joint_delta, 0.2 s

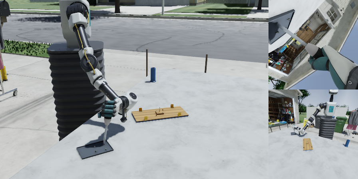R joints 10 36 32 -50 -95 32, 122 -708 173, -96 -23 15, 24 -97 3, 0, tips 35 64 103, 20 38 67, 6 35 69, -10 32 63, -22 32 59. Torso joints 430. Base. Camera 208 -1821 692, 8 93 -35, 100 -9 -1

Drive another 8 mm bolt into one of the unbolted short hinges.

R462509541509507499500t500501499i501508490m500510493r498511490l502507490 B500500500
